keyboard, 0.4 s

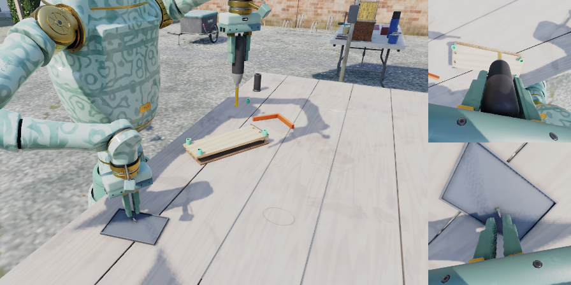R -213 541 624, 0 100 -1, -83 0 -55, 10. L 71 214 911, -1 100 0, -87 0 -49, 36. Base. Camera 577, 0 48 88, 100 0 0

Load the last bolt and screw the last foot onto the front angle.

R> a1 f17 s1 L> x11
